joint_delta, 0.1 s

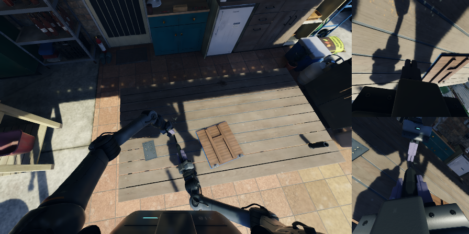R joints -10 23 -78 85 57 -1 -23, 275 -33 152, 89 30 -35, 46 -58 67, 29. L joints 42 14 -74 50 -54 -6 132, 441 27 95, -11 -45 -89, 43 -83 37, 2. Torso joints 734. Base. Head 0 69. Camera 216 0 1002, 36 0 -93, 0 -100 0

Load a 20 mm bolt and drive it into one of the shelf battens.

R500500500499501502500471 L497507504518497493506498
